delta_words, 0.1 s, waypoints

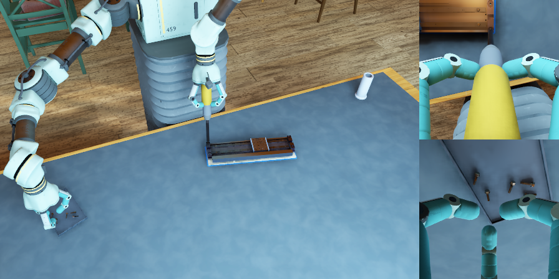R -467 945 565, 0 100 0, 97 0 -25, 25, tips 0 -20 133, 18 11 133, -18 10 133. L -8 810 912, 3 97 -23, -81 -11 -58, 24, tips 0 24 132, 18 -9 132, -15 -8 132. Base. Camera 986, 0 73 68, 100 0 0

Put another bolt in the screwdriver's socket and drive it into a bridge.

R right 1 tipaway 0 close 1t500501500i500500500m500500500 L right 2 up 2 near 21 tipaway 8 tipleft 1 close 15t501484489i480518479m508507495 B500500500
